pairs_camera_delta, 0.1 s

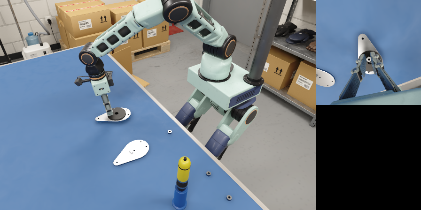R -215 21 1064, 11 73 67, -31 -62 72, 16. Camera 752, 1 -77 -64

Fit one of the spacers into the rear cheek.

position x=-1 y=+2 z=+2 grip=-5
